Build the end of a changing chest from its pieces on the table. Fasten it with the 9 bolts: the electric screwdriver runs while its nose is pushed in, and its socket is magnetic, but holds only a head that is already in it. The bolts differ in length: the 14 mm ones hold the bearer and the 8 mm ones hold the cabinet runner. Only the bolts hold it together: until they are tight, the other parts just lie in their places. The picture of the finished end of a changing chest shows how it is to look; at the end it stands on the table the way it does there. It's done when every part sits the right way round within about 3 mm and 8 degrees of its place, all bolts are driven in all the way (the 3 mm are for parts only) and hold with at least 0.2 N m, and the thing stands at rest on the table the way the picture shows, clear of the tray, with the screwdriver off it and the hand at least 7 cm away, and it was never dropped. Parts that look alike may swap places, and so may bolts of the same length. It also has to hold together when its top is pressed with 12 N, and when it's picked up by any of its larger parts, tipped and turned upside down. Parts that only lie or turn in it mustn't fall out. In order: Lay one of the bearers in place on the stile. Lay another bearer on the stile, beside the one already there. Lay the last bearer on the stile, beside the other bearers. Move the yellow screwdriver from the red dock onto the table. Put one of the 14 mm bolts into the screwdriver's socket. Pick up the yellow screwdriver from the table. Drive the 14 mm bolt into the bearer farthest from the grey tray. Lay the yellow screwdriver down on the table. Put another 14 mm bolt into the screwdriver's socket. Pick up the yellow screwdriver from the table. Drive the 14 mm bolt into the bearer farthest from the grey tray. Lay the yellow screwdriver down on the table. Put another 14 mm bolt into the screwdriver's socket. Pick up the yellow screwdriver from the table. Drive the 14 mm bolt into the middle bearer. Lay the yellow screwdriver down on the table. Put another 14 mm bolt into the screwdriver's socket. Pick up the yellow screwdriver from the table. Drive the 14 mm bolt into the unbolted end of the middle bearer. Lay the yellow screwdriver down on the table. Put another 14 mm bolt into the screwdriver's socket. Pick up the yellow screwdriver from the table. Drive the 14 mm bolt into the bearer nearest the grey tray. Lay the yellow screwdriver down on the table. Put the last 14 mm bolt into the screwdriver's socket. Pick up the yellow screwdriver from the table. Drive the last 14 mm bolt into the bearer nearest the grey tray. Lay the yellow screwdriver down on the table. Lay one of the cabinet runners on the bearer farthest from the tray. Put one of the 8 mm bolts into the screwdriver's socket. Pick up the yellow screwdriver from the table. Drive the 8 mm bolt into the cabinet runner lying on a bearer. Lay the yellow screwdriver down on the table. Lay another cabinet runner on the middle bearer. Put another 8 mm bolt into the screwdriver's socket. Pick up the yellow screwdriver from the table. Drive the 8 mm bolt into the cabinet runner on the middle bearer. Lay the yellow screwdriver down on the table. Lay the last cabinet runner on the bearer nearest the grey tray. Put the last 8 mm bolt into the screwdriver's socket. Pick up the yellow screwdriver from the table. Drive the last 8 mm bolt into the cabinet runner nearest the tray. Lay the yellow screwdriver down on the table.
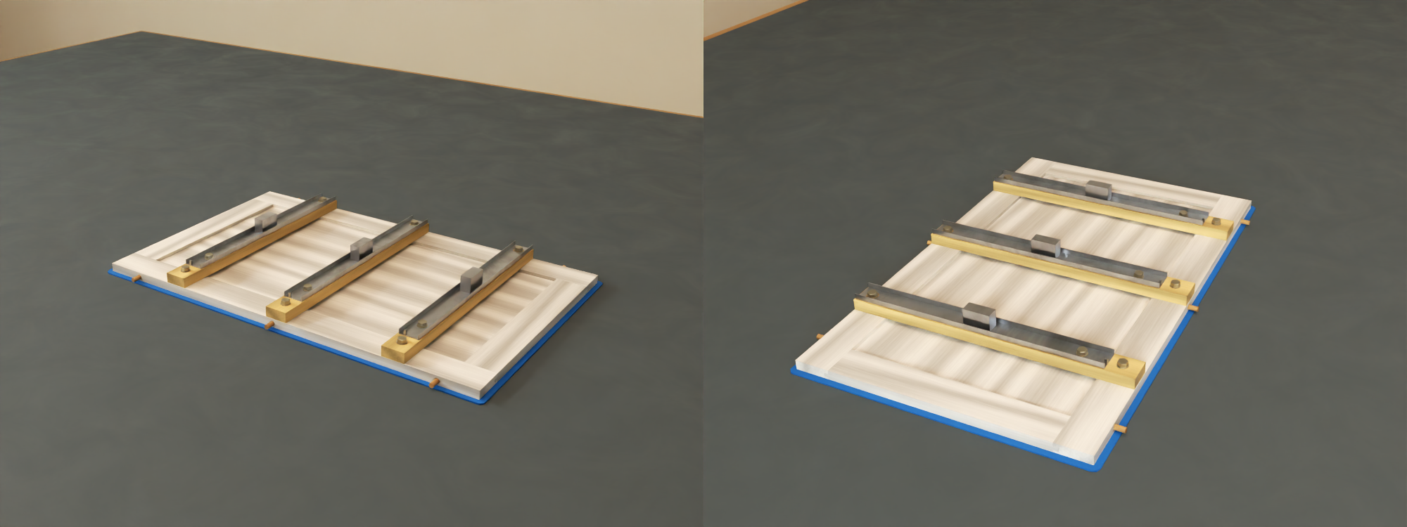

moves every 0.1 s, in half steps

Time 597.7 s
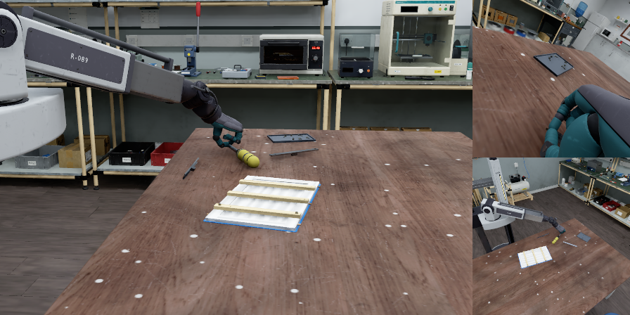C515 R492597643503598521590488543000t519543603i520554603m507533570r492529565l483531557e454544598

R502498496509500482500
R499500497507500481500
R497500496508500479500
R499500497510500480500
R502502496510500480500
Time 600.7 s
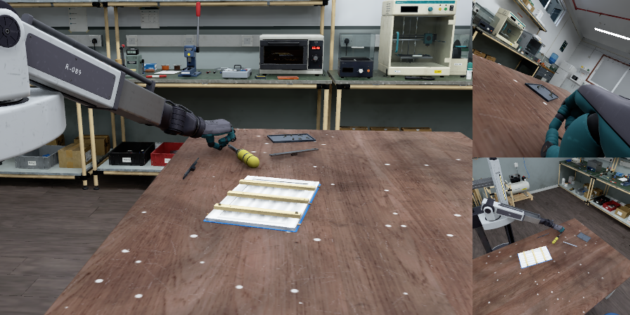C515 R491597648539585536577449537000t518543602i520553602m507534578r492530571l483531563e441559596

hold
Rm500500501r499500500
hold
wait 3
R503494499t500497501i500502501m500501502r500500501l500501502
R500486500t500493502i499506502m500501503r500501503l500501504
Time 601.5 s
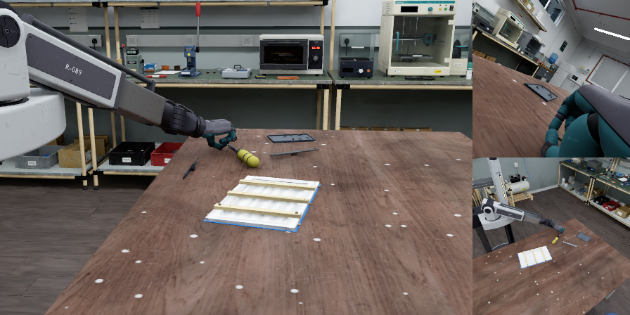C515 R492596648539585536577449537000t518542603i520554603m507534580r491530573l482531565e441558595

R499474502t499490503i498509502m499501505r500501504
R499468502499500502500t499498501i499502501m499501505l500501504
R504474497495502504500t500498500i500502500r500501503
R505480494495502506500t500496499i499503500m500501503l500501502
R506488492495502506500t500492501i499508501m500501502r500500501l500501502
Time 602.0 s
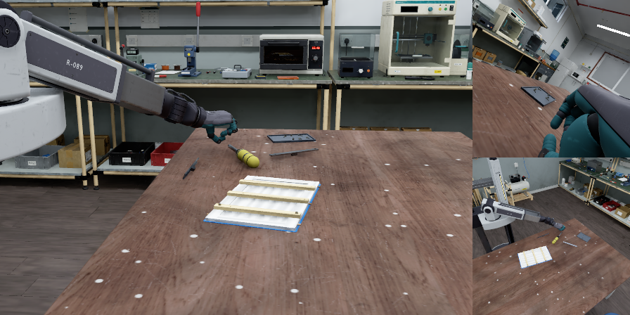C515 R492590647536587533579452538000t518534604i518561604m506535586r492532578l482532569e442552596

R505492489494502508500t499490499i498510501m500501501
R507492490493502510500t499489502i498511501
R507492490491502509500t499490502i499509500l500500501
R508492488490502511500t500494501
R506490488490502511500
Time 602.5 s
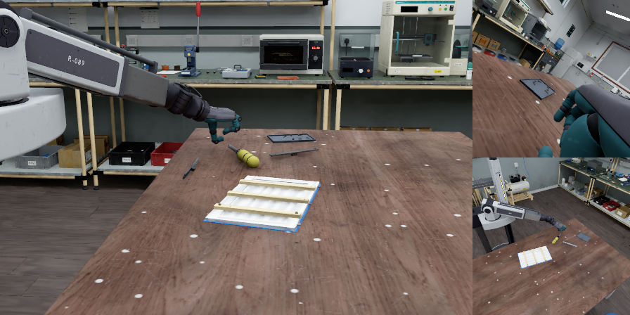C515 R493589645530592527583461540019t517521606i517574605m506536587r492531578l482533570e444546596

R508490488490502511500
R509490487489502512500
R510490485488504514500
R510488485487504516500
R510490485487504516500
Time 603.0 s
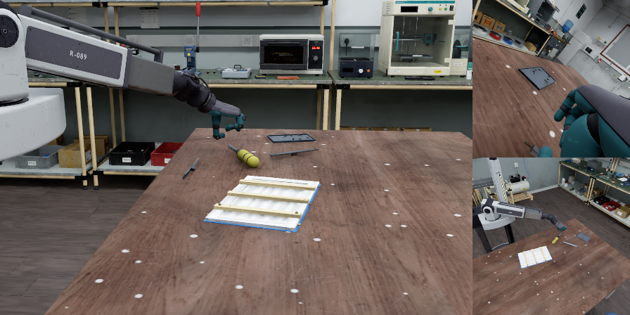C515 R494586641518597515588477541020t517521605i517575605m506536587r492531578l482533570e449538598

R510488485487502516500
R511490483487502516500
R511488483487504516500
R510490485488504514500
R510490485488504514500
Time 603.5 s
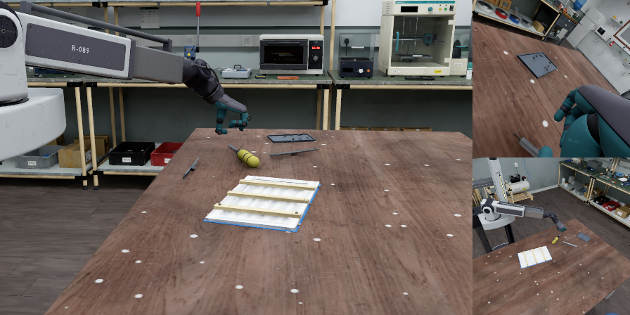C515 R496584637505600504592494540020t517521605i517575605m506536587r492531578l482533570e455531599

R508492488492502512500
R506494492494500508500
hold
R504498497
hold
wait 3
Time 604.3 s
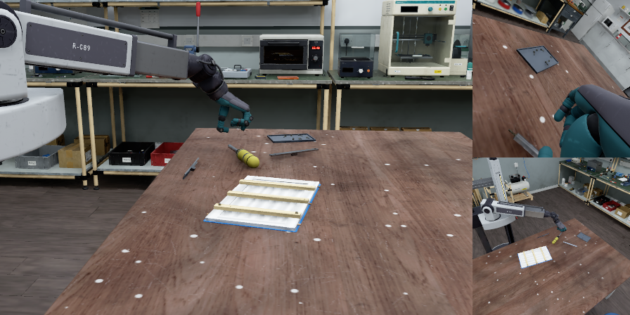C515 R497583635500600500592500539020t517521605i517575605m506536587r492531578l482533570e459528601

Ri500501501
Rt500497504i500505507m500503507r500500502
Rt502489512i499515513m498517523r499504517l500501506
Rt501478515i502523513m498539534r496529538l496516527
Rt497475512i504522507m498555529r495555541l491544534
Rt497480506i505513502m500546515r496567524l490562522
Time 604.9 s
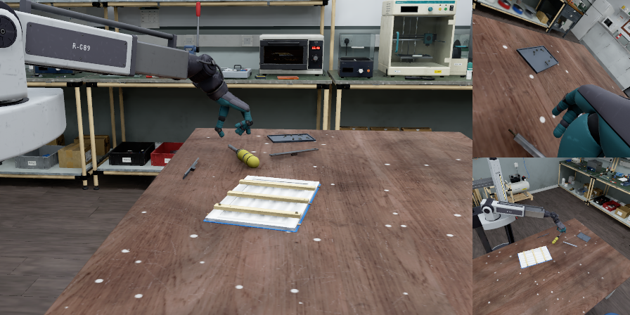C515 R497583635500600500592500539068t518501620i518598620m504570620r488555615l478546596e459528601

Ri503506499m500529503r500549505l492550506
Rt500495500m500518499r501522498l498527496
Rr501509498l501511496
Rt500499500r500504499l501507496
R503500495t499503500i500498501m500496500r500500499l501498501
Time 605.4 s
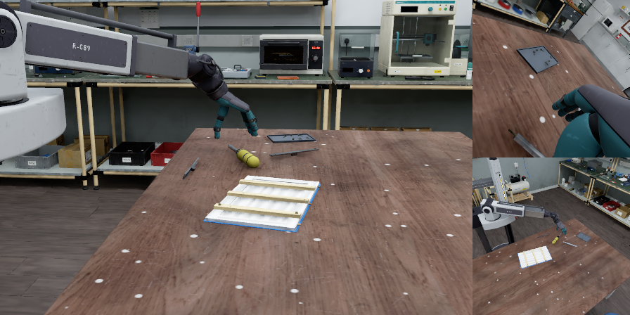C515 R497583635500600500592500539093t516490622i521604619m504605623r487605620l472599600e459528601

R505500489t499507500i500495502m500491500r500494499l500493503
R508498479t500510500i500492503m500488500r500490500l500491504
R515498467t500511500i500490503m500489500r500490499l500492503
R520500456502502501500t500511500i500489502m500489500r500490500l500494502
R523500451t500511500i500489502m500490500r500489500l500495502
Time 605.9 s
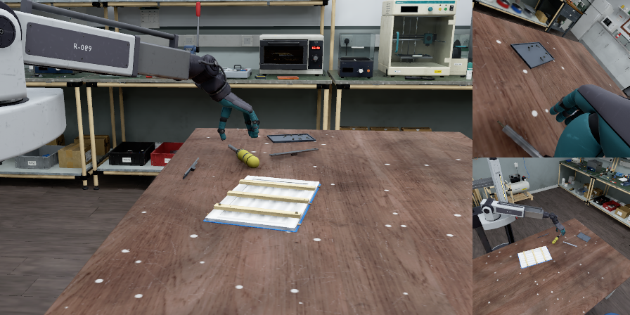C515 R500583629500600500592500539073t515503622i521592622m504590623r488593619l472589604e461528595

R522500448t500509500i500491501m500495500r500495500l500496502
R523500447t500502500i500497500m500501500r500495500l500501500
R522500448t500501500i500496500m500500499r500497500l500499500
R521500450t500505500i500494500m500497500
R519500458t500510499i500492500m500494499
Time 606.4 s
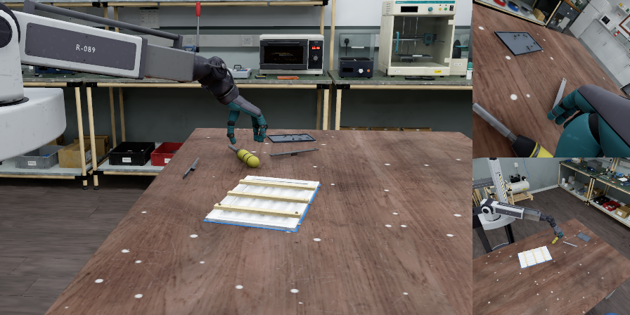C515 R505583616500600501592500539058t515511622i521582623m504585623r488584620l472586605e465528583

R515500467t500510499m500494500
R510498480t500497500i500504500m500501500
Rt500494501m500502501
Rt500494500
R501500498t500498500m500501500
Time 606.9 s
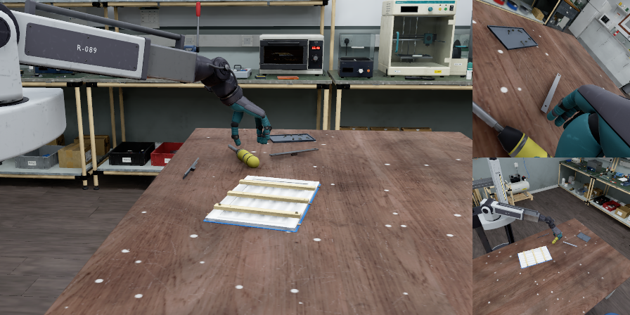C515 R507583611500600500592500539055t515512622i521583623m504583623r488584620l472585605e466528579

hold
hold
hold
hold
hold
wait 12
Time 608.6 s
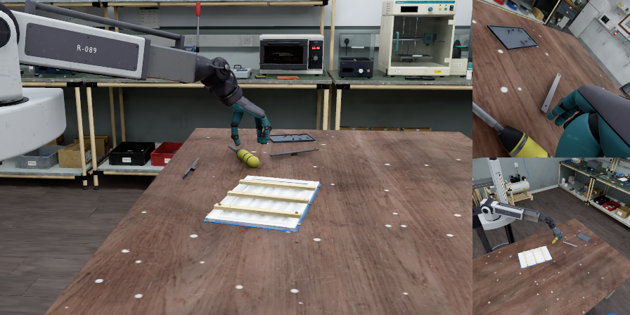C515 R507583611500600500592500539056t515512622i521583623m504583623r488584620l472585605e466528579

hold
hold
hold
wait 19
R500504496500502500500
R498510495500504500500
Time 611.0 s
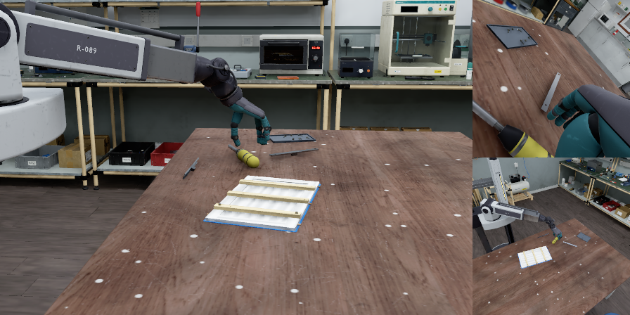C515 R507584611500600500593500538056t515512622i521583623m504583623r488584620l472585605e466528579

R494520495500506500500
R492532494500508500500
R492538494499506497500
R496536495500504500500
R499526497500502500500
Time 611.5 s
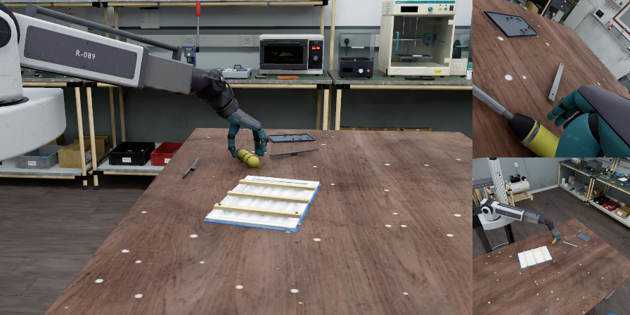C515 R505591610501600500594500533056t515512622i521583623m504583623r488584620l472585605e464535579

R502518496
R501510498
hold
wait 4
Rt500501500i500501500m500499500l500505499
Rt500504500i500498500m500496500r500496500l500502500
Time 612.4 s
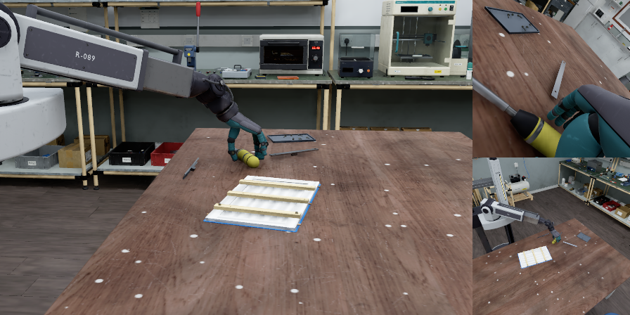C515 R505594610501600500594499533056t515513622i521584623m504583623r488584620l472588605e464537579

Rt500505500i500497500m500495500r500495500
Rm500495500l501497501
Ri500497500m500495500r500495500l501496501
Ri500497500m500495500r500495500l500496501
Ri500497500m500495500r500495500l500496501
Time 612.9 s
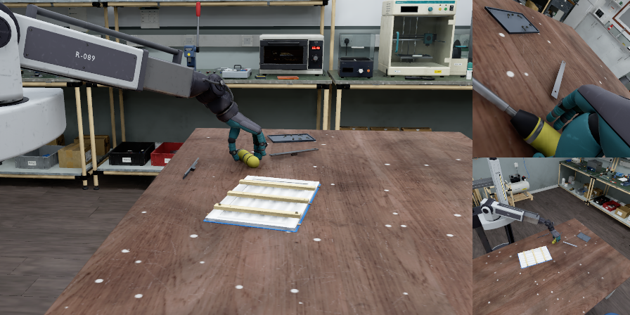C515 R505594610501600500594499533045t515517622i521579623m504575623r488576620l472584606e464537579

Rt500501500i500497500m500495500r500495500
Ri500496500m500495500r500494500
Rt500502500i500494500m500495500r500494500l500498500
Rt500503500i500493500m500495500r500494500
Rt500505500i500493500m500495500r500494500
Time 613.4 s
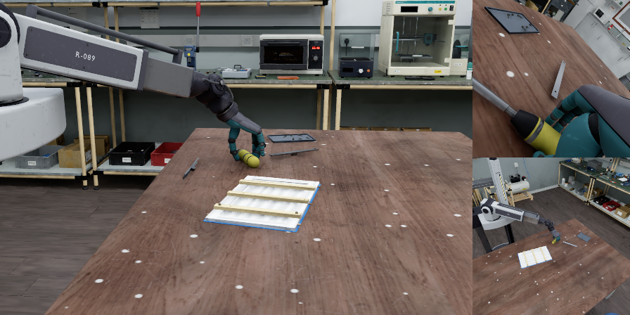C515 R505594610501600500594499533036t515519622i521572623m504568623r488568620l472581606e464537579

Rt500505500i500493500m500495500r500494500l500498501
Rt499500500i500493500m500500499r500499500l500495501
Ri500493499m500501499l500492501
Rt500504499i500497499m500498499r500497499l500490501
Rt501510498i500496499m500496500r500497499l500489501
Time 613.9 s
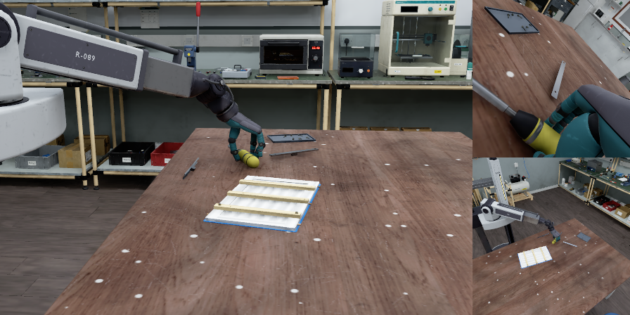C515 R505594610501600500594499533032t515519622i521565623m504567622r488566620l472573608e464537579

Rt501514497i500495499m500495500l501489500
Rt501512497i500494499l501492500
hold
Rt501511498
Rm500496498
